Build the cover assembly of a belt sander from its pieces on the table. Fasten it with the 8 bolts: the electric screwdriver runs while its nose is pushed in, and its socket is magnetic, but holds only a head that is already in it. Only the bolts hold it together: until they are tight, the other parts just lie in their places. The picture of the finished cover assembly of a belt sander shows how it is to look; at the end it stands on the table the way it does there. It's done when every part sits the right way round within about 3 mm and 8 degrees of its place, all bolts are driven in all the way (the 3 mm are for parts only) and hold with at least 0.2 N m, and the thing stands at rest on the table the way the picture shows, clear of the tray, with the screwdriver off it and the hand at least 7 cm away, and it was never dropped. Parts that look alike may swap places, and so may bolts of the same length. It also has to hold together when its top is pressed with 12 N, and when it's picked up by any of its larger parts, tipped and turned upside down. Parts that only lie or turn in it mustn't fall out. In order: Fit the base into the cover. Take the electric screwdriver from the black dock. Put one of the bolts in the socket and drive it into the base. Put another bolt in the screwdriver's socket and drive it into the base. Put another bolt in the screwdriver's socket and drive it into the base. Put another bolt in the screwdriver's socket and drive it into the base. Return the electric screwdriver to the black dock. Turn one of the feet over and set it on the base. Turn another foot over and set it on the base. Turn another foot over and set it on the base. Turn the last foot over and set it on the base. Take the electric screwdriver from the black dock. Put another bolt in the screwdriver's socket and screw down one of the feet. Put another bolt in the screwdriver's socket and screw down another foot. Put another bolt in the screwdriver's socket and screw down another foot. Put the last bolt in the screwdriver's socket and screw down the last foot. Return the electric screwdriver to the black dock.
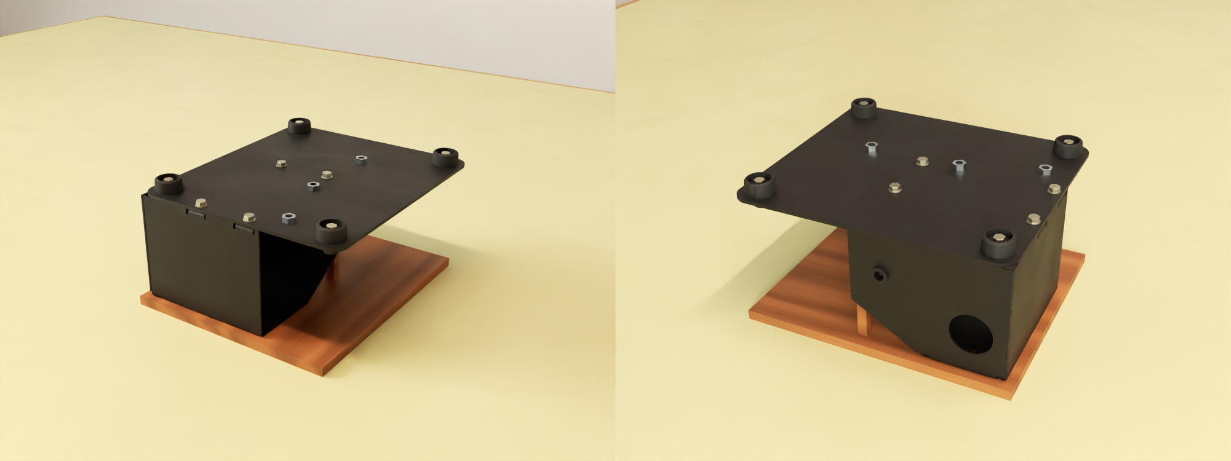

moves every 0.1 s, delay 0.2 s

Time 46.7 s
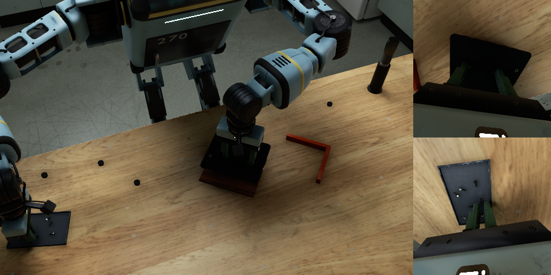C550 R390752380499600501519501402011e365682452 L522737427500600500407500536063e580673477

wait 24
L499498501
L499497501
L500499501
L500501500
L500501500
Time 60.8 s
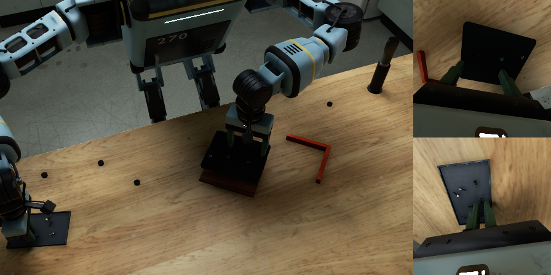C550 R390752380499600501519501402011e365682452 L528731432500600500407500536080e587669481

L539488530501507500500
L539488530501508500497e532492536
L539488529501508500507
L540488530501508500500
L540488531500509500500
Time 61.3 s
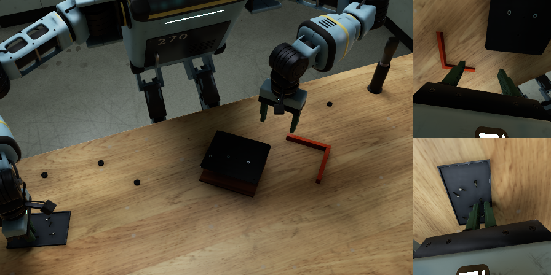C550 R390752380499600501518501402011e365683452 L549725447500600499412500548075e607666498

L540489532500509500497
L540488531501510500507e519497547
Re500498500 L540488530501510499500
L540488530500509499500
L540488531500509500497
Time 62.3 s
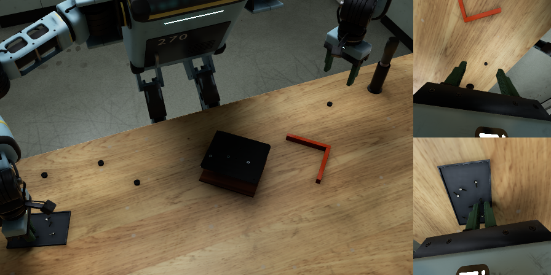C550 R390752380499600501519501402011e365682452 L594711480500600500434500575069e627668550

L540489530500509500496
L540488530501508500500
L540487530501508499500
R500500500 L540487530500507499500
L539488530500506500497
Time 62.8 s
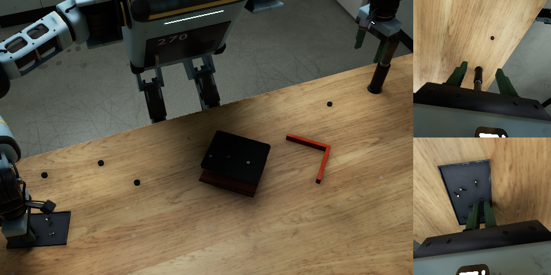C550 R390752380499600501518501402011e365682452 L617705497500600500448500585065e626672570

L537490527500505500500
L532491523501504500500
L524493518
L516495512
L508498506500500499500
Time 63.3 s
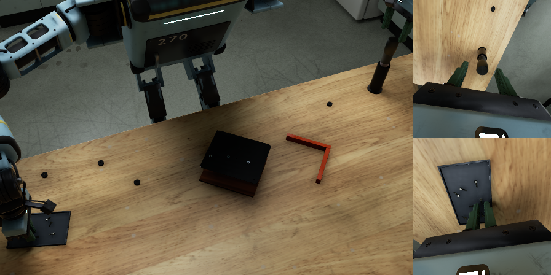C550 R390752380499600501519501402011e365682452 L637699511499600500458500591062e623675581

L502499502500500499503
L500500500
L500500499500500500495
hold
hold
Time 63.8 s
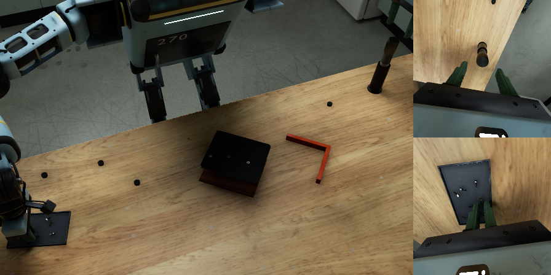C550 R390752380499600501518501402011e365682452 L642697515500600500458500591065e622675582

hold
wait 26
L500502500
L500508501
L500515501
L500524501
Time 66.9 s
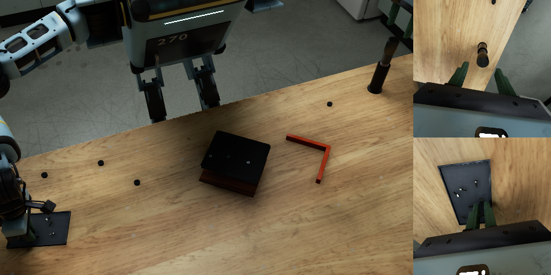C550 R390752380499600501519501402011e365682452 L642698515500600500458500591060e622675582

L500532500500500500496
L499536500e496507509
L499537500500500500492
L500533500
L500527500499500499495
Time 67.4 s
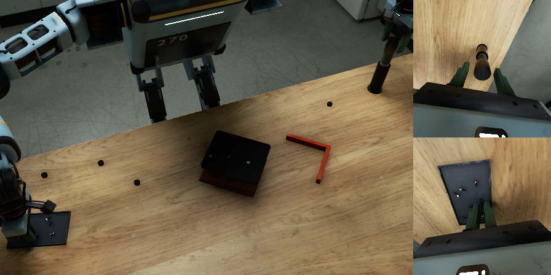C550 R390752380499600501519501402011e365683452 L641714515500600501458499591051e620677586

L500521501
L500515501500500500500
L500507500
hold
L499500500500500500460
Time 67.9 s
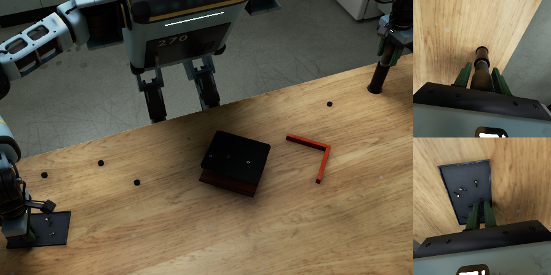C550 R390752380499600501518501402011e365683452 L641726515500600500458500591046e619678589

L499500500500500500460
L500500500500500500465
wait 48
R500501500
R500503500
R500505500
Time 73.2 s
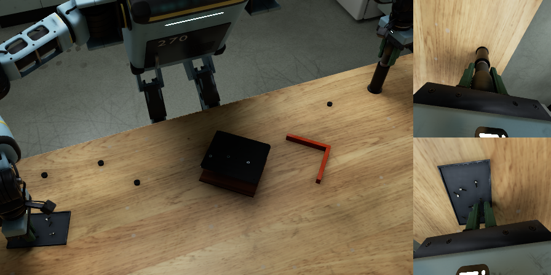C550 R390752380499600501518501402011e365683452 L641726515501600500458500591035e619678589

R499505500
R499504500500499500500
R500504500
R500504500
R500504500
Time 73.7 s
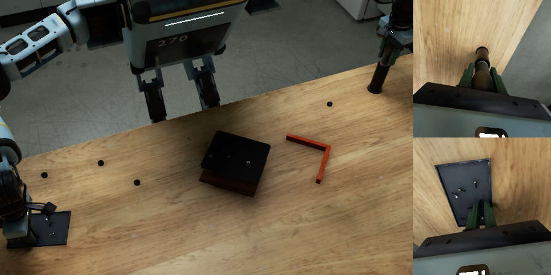C550 R390754380499600501519501402011e365684452 L641726515501600500458500591035e619678589

R500505500
R500505500
R500500500
hold
hold
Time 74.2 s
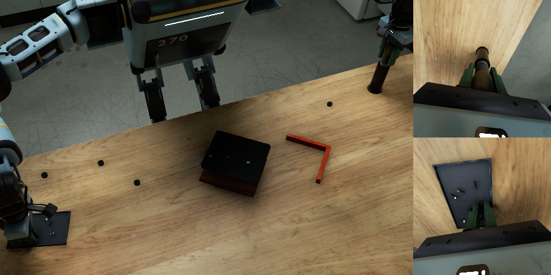C550 R390756380499600500519500402011e366684452 L641726515501600500458500591035e619678589

hold
hold
hold
R500500500500500500489
hold
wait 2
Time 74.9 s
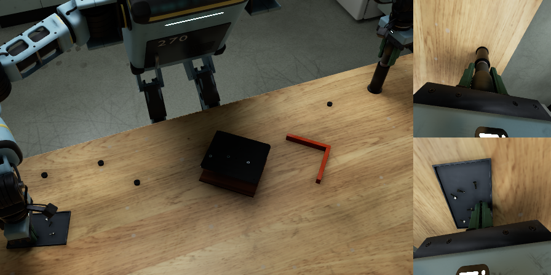C550 R390756380499600501519501402002e366684452 L641726515501600500458500591035e619678589

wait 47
R500497500 L500497500
R500493500 L500492500
R500488500 L500484500
R501485501 L500476500
R505483505 L500468500
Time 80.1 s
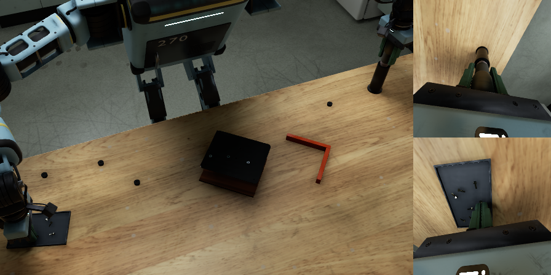C550 R390754380499600500519501402002e365684452 L641725515500600500458500591035e619678589

R511483509 L500462499
R518485513500501498500 L501460500
R521489516501501496500 L500461500
R517493514501501496500 L500471500
R511497509500501497500 L500483500
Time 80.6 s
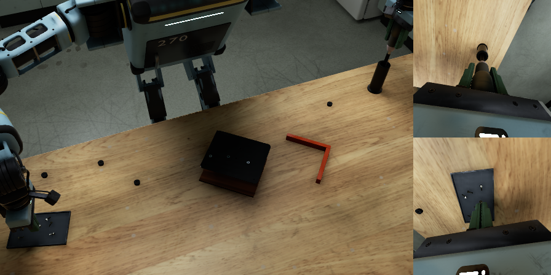C550 R395746384500600500519500402002e363682454 L642707515501600500458500591035e621676586

R509499507500501498500 L500489500
R508499507501500498500 L500489500
R508498507501500498500 L500489500
R509498507500501498500 L498489499e500492499
R515498511500501496500 L493493495
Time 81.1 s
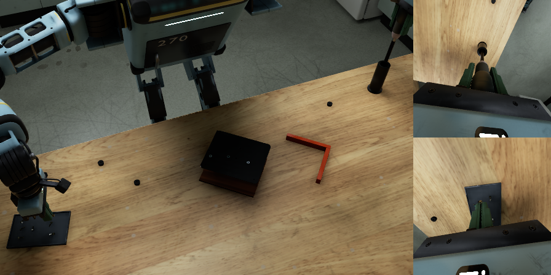C550 R402743389505600501517500402002e361681456 L642697515501600500458500591035e622675582

R521498515500501494500 L485498491
R524499518500501494500 L474501485500499501500
R525497519500502494500 L464500478500497502500
R526497519501502493500 L457501474500495503500e507503479
R525497519501502493500 L454502472500492505500
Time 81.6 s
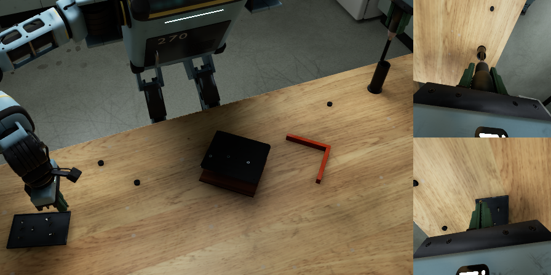C550 R411742396513599500515498401002e359680459 L635694511500600500458500591035e623673580

R525496519501502493500 L453501472500490506500e508504471
R525496519501502492500e497497504 L452500472500490507500
R525498520501501492500 L452501472501489508500e507504465
R525496519500502492500e497497504 L452501471501488508500
R525498520501502493500 L451502471502488508500e504507459
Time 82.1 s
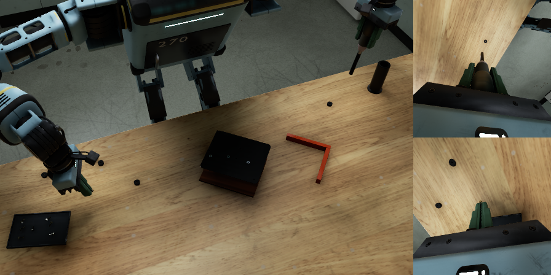C550 R425741406526597500511497401002e357681461 L610696497491600500445495583035e626673566

R526495518501502493500e500497501 L452498471501488508500
R526499520502501493500 L452501472502488508500e499506458
R526496518501501492500e500497500 L452499472502487508500
R525500521502502492500 L452502473504487509500
R525496519501502492500 L452498472503487509500
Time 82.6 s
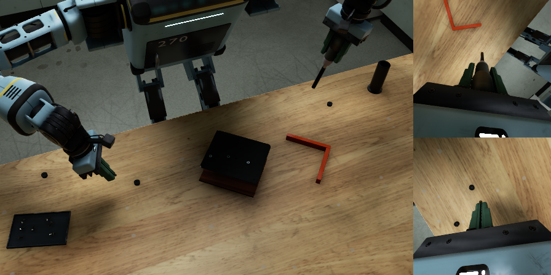C550 R440738416539592500507497400002e357681462 L583696482477597500429484568035e627674545

R525498520501501493500 L452500471504487509500
R525498519501501493500 L452499470504487509500
R525498518501502494500 L453500471504487508500
R526498519501502494500 L453500471505488508500
R526499518501501494500 L454499471505488508500
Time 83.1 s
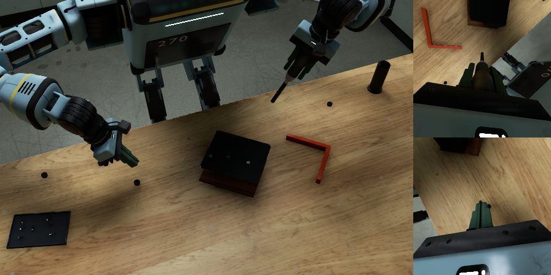C550 R454738427551586500504498400002e357682461 L556697467462592501419466547035e622676522

R524500516501501494500 L454499471505488508500
R521501514501501494500 L453500472505489508500
R518502511501501495500 L453500471505490508500
R514503507501501496500 L454500471505490507500
R511505505500500497500 L454501471505491507500e472500470
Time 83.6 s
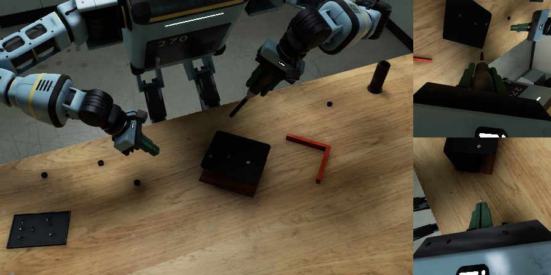C550 R467737435560580500502499400002e361685457 L532698454450586501417451526035e611679501

R508506503500500498500 L458508474505492507500
R505506502 L463518478505492506500
R503504500 L472525486503494504500
R501501500 L478527494502496503500
L485522498
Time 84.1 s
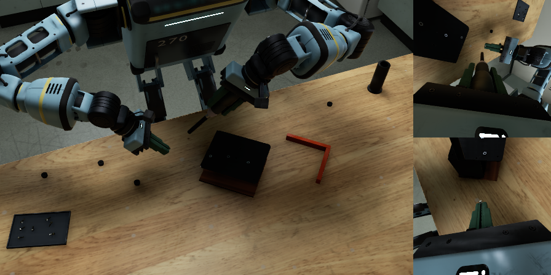C550 R473740438564576500501500400002e364687454 L505702440438578502422438504035e596682486

L489515499
L494507499
hold
hold
hold
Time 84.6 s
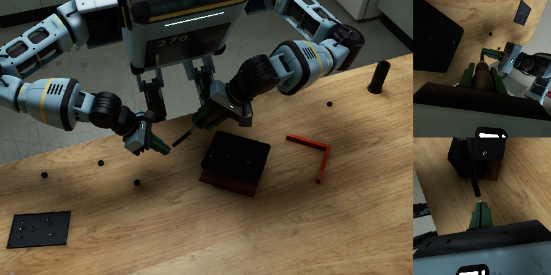C550 R474740438564577500501500400002e364687454 L497713438436577501423436500035e591688484

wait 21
L498501500
L495503500
L495503500
R500499500 L498501500
hold
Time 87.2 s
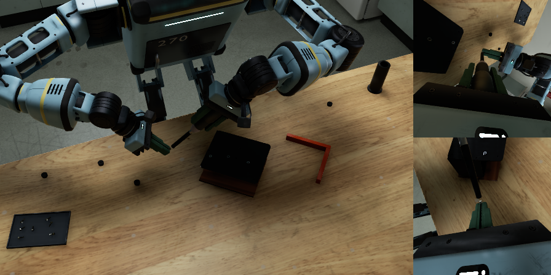C550 R474740438564577500501500400002e364687454 L496713438436577501423436501035e591688483

hold
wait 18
L499500500
L498501500
hold
L499500499498501500500
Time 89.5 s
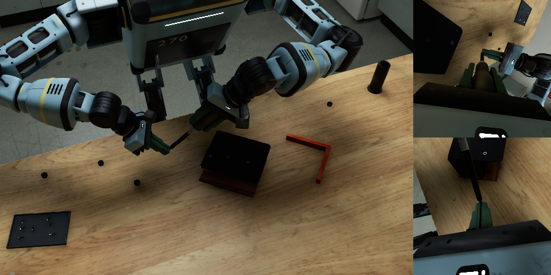C550 R474740438564577500501500400002e364687454 L495714438436577501423436501035e590688483

L500500500491509500500
L500501500485518499500
L499501499483521499500
L498500499483521500500
R500500500 L498500500483521500500
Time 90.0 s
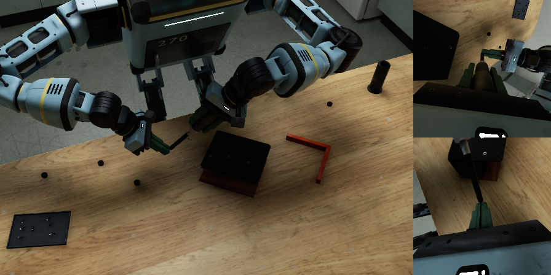C550 R474740438564577500501500400002e364687454 L495715438436577500424438519035e590689483

L498500501482521501500
L499500501482521501500
L499500501482520501500
L500500501483521500500
L500501500483521500500
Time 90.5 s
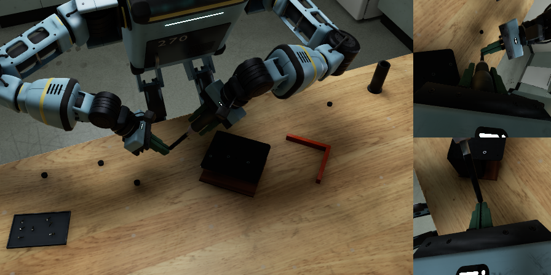C550 R473740438564577500500500400002e364687454 L494715438436577500442452566035e589692483

L499501500483521501500
L499500500482521501500
L499499500482521500500
L499500500483521500500
L499500500483521501500
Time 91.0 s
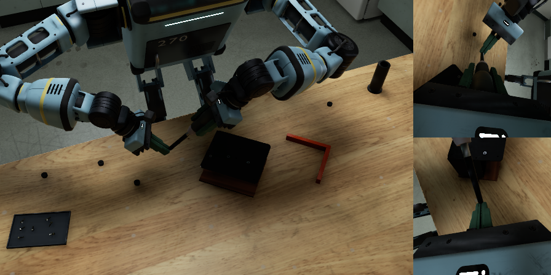C550 R473740438564577500501500400001e364687454 L494715438436577500475479595035e588694483

L499500500482521501500
L499500500482521500500
L498500500483521500500
L498500500483521501500
L499500500484519501500
